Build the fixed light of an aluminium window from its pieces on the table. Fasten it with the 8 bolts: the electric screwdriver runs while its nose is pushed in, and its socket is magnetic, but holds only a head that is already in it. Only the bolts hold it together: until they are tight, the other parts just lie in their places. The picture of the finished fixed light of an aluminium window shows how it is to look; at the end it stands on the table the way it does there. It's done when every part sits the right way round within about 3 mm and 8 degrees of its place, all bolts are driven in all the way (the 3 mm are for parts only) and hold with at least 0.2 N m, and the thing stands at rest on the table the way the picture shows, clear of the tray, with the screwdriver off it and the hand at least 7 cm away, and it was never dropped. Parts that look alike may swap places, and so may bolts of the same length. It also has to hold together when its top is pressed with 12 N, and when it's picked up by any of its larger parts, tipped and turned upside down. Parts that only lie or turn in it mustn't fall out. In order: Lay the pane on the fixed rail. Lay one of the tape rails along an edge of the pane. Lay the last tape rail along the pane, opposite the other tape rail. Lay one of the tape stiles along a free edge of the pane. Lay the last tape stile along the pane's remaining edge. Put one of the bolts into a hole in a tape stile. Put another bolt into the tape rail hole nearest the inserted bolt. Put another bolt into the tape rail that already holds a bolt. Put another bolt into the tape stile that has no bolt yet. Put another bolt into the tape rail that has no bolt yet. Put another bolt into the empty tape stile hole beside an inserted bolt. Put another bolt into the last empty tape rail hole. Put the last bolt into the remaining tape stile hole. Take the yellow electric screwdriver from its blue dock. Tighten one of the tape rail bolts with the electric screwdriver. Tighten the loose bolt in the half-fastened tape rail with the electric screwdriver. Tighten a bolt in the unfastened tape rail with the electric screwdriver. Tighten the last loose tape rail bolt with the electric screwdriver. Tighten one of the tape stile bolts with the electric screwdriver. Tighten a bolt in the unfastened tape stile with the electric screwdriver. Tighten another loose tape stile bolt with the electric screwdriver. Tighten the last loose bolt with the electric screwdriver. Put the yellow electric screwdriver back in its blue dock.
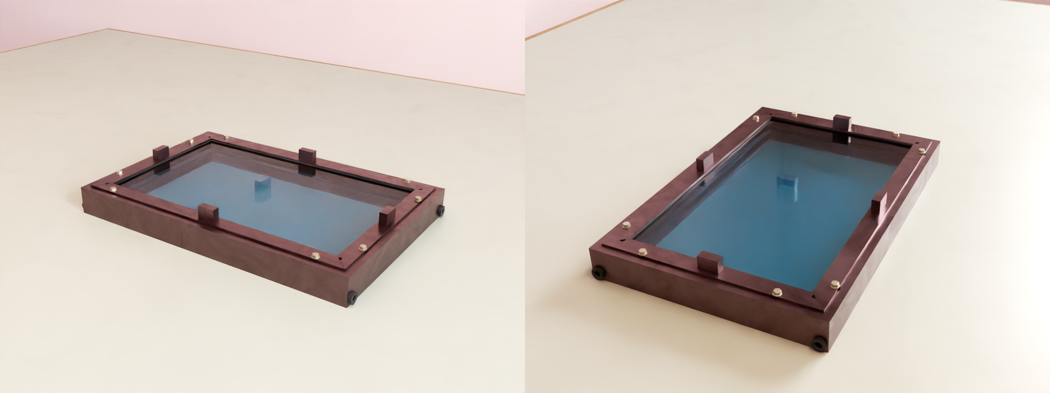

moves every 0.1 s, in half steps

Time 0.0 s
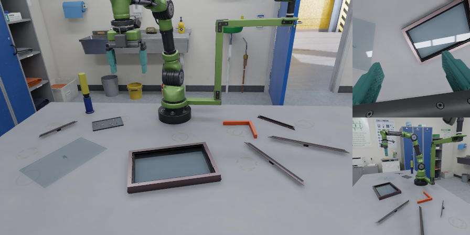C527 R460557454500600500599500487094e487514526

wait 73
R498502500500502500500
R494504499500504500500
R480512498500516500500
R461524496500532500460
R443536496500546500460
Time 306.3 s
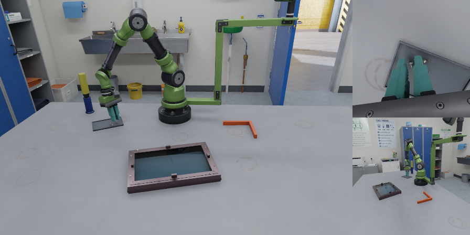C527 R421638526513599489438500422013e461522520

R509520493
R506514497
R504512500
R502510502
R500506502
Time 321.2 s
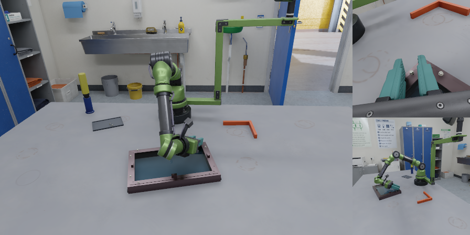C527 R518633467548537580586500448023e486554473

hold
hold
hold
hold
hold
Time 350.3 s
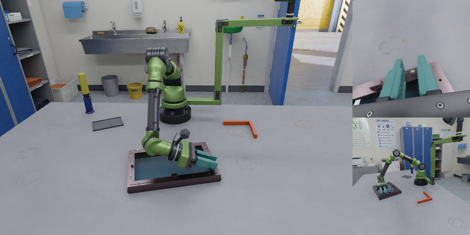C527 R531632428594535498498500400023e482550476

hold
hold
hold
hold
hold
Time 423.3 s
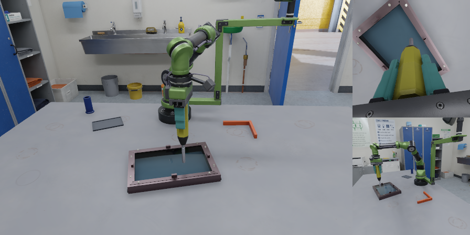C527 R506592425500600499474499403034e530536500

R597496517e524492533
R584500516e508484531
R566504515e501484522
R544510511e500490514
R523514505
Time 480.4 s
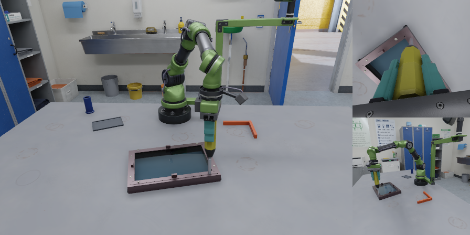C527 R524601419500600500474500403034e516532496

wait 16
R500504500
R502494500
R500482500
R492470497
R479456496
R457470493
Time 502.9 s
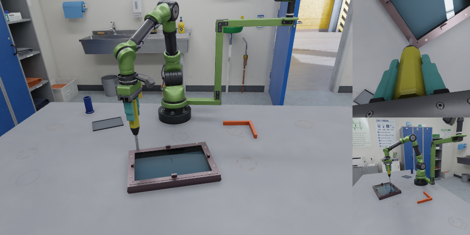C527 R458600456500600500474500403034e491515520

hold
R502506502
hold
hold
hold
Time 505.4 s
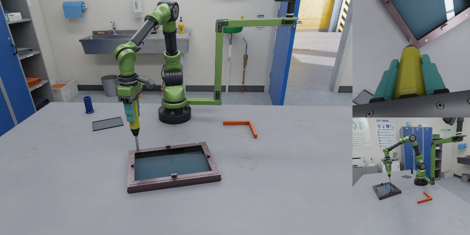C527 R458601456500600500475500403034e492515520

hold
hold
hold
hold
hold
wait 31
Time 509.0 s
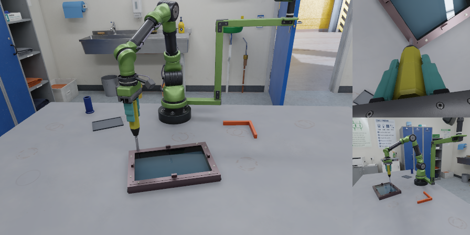C527 R458601456500600500474500403034e491515520

hold
hold
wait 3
R500504500
R502494500
R500482500
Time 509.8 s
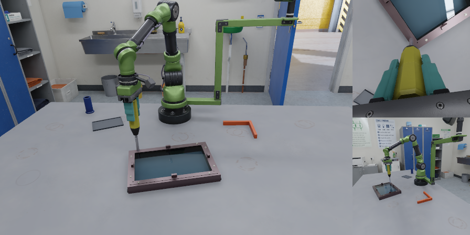C527 R458600456500600500474500403034e492515520

R494468505
R485456514500498500500
R461468531500494500500
R437484548500492500500
R426490561500492502500
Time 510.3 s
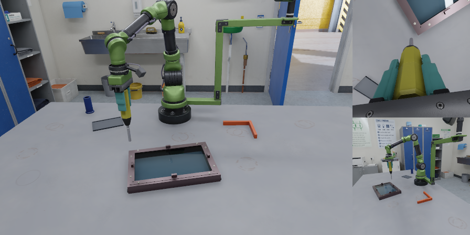C527 R448593464500600499479499402034e490514526

R423488567498490502500
R417486568498490502500
R415488570500490504500
R420488572500488504500
R424488575500488502500
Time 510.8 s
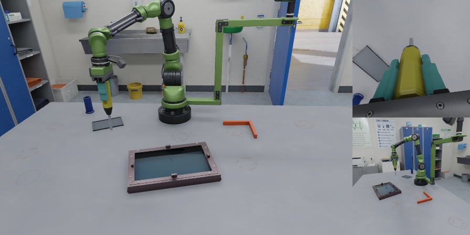C527 R426590484498600498489498401034e486513531

R428486573500490502500
R430486571500490504500
R430486575500490504500
R433488578500490502500
R437490578500488502500
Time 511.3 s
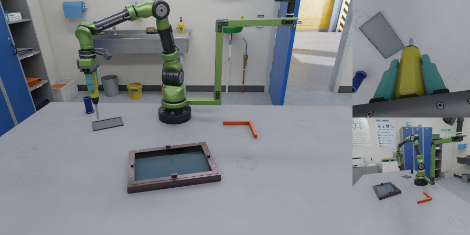C527 R409587503496600498498497400034e482513530

R440490577500488504500
R447490579500490504500
R449488578500490502500
R449484580500490502500
R451482584500488504500
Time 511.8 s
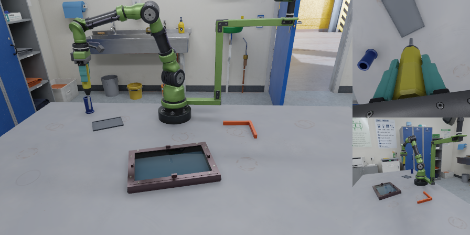C527 R392584528494600497509497400034e473516527

R454480588500488504500
R458482589500490502500
R462484589502490502500
R464486587502490504500
R466488587500490504500e449522510
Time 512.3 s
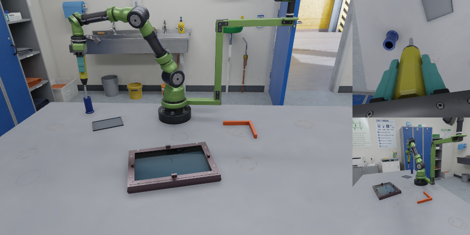C527 R382580550493600496519498402034e461520529

R468492586500490502500e442530503
R476498573500490502500e450528504
R486506556500492502500e464522506
R492510533
R496512515e489510495
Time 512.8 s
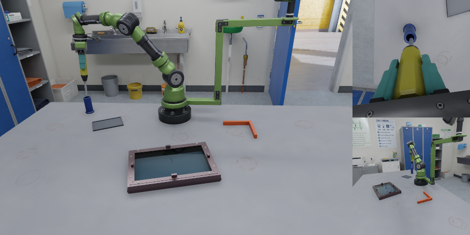C527 R377581567491600495526498403034e448527531

R498508504
hold
hold
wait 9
R500500500
R498512498502500500500e490510487
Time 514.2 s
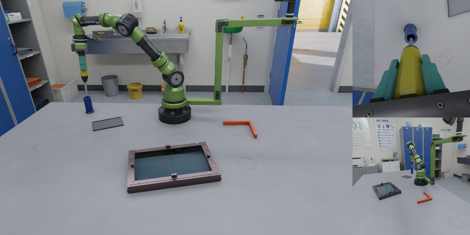C527 R377583568491600496526498403034e448527530

R494528497502500498500e479520478
R489536493501500494500e471528477
R489540495503500494500e469532479
R489544495503498494500
R491546495503500494500
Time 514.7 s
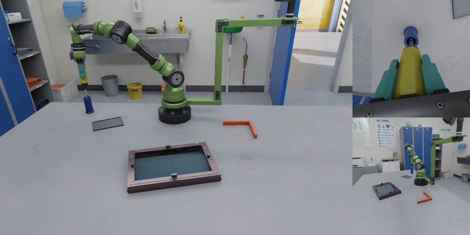C527 R374593567496600498526499404034e441535525

R494544497503500494500
R498540498504500496500
R498532500502500498500
R498522498500500498500
R500514500
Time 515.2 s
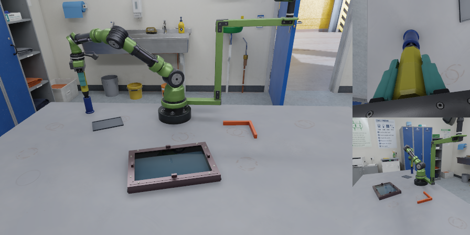C527 R373604566500600500526500403034e437539523

R500508500
hold
R500500500
R500498500
hold
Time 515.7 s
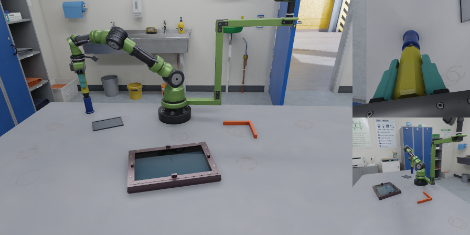C527 R373605566500600500526500403034e436539523

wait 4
R500500500
R500504500
R500506500
R500506502500500500526
hold
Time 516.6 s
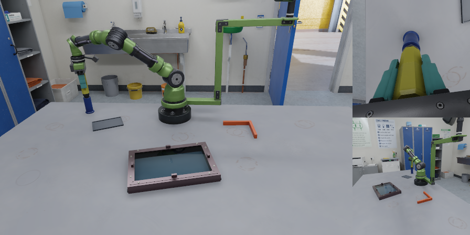C527 R373606566500600500526500403034e436540523

hold
hold
hold
hold
hold
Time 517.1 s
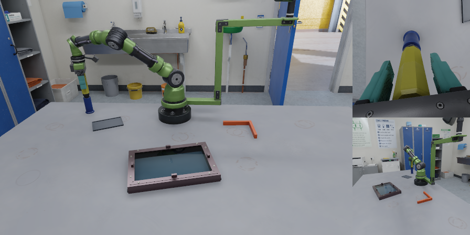C527 R373607567500600500526500403060e436540523

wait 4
R502500500
R504500500e499504494
R517498504
R531496506
R544492511
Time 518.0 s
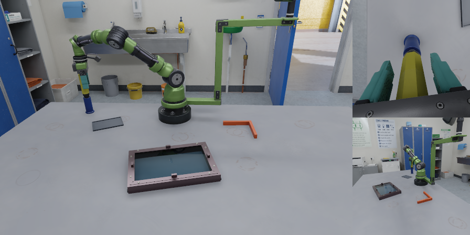C527 R377606567500600500526500403060e438538521

R548488513
R548482517
R546476517
R534480512
R521488506
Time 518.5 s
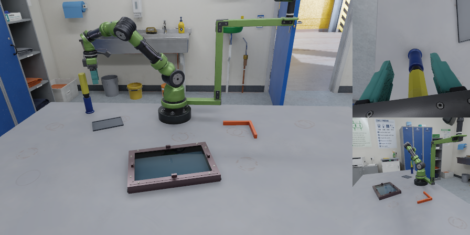C527 R389601571500600500526500403060e447530522

R510496501
hold
hold
R500500500
hold
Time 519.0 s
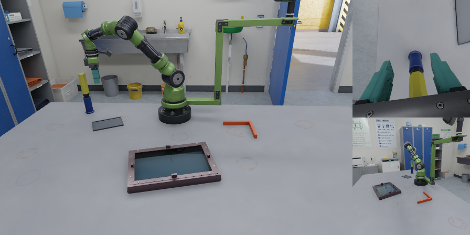C527 R390601571500600500526500403060e448529522

hold
hold
hold
hold
hold
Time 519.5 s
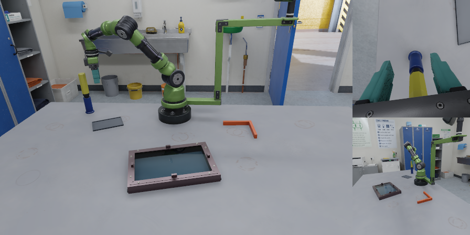C527 R390601571500600500526500403060e448529522

done
